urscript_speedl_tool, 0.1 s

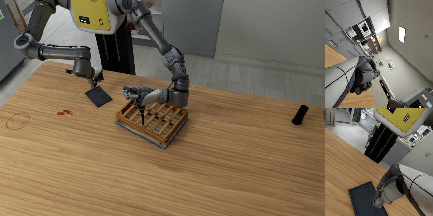R -380 982 1099, -3 100 1, 26 0 96, 0, tips 18 41 122, 19 60 124, 7 47 80, -11 44 71. L -154 751 839, -83 -16 54, 53 8 84, 0, tips 25 -82 121, 26 -86 103, 5 -35 63, -12 -33 58. Base. Camera 1816, -1 73 68, 100 1 0

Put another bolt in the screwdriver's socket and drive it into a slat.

speedl(in_tool([0.002, 0.027, 0.029, 0.06, 0.01, -1.02]), a=5) # right
rq_move(255) # right
set_thumb([0.000, 0.000, 0.000]) # right
set_index([0.000, 0.000, 0.000]) # right
set_middle([0.000, 0.000, 0.000]) # right
set_ring([0.000, 0.000, 0.000]) # right
speedl(in_tool([0.000, 0.000, 0.000, 0.00, 0.00, 0.00]), a=5) # left
rq_move(255) # left
set_thumb([0.000, 0.000, 0.000]) # left
set_index([0.000, 0.000, 0.000]) # left
set_middle([0.000, 0.000, 0.000]) # left
set_ring([0.000, 0.000, 0.000]) # left
set_base([0.000, 0.000, 0.00])
